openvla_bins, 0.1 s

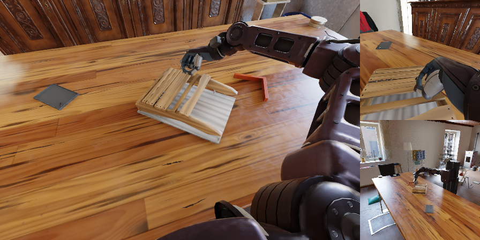R 16 -164 554, -49 75 43, -58 -66 48, 0, tips 15 34 90, 16 45 91, 5 37 57, -8 34 51, -18 34 46. Base. Head -24 53. Camera 454, 0 -60 -80

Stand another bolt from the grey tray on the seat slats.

122 132 127 125 118 120 0 128 128 128 128 128 128 128 128 128 128 128 128 128 128 128 128 128 128 128 128
